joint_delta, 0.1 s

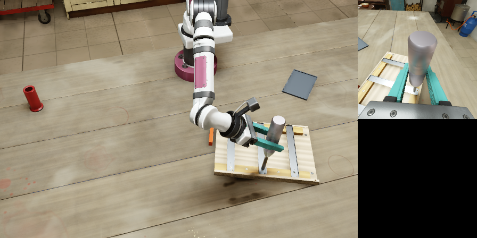R joints 16 60 63 32 94 32, 539 60 921, 14 84 -53, 99 -17 -2, 36. Camera 1045 -352 1668, -65 18 -74, 26 97 0

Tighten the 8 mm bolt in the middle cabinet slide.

R500499500500500499464
